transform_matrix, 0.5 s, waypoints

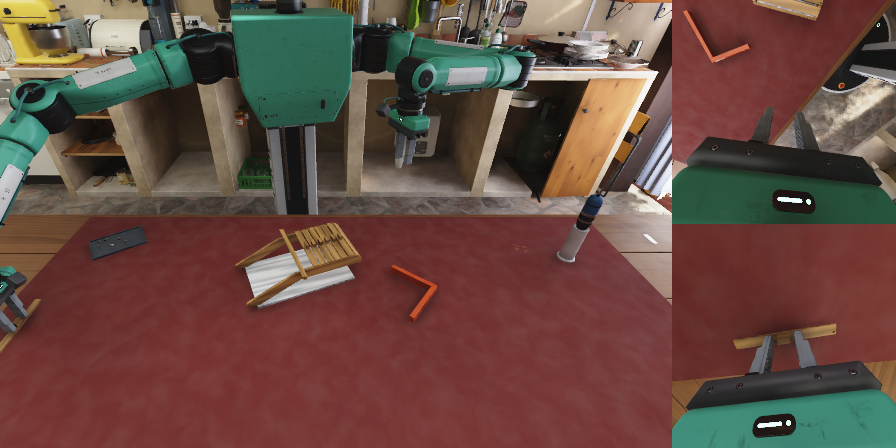R 492 -752 19, 0 1 -100, 98 -19 0, 32. L 401 231 279, 0 -1 -100, -98 -18 0, 32. Base. Camera 1194 -165 700, -77 21 -60, 25 97 1
right matrix: 0.193 0.981 -0.001 0.492 0.981 -0.193 0.007 -0.752 0.006 -0.002 -1.000 0.019; gripper: 0.032
left matrix: 0.175 -0.984 0.001 0.401 -0.984 -0.175 -0.006 0.231 0.006 0.000 -1.000 0.279; gripper: 0.032
base: 0.000 0.000 0.000

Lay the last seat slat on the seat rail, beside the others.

right matrix: 0.193 0.981 -0.002 0.493 0.981 -0.193 0.008 -0.752 0.007 -0.003 -1.000 0.019; gripper: 0.008
left matrix: 0.175 -0.985 0.001 0.401 -0.984 -0.175 -0.007 0.231 0.007 0.001 -1.000 0.279
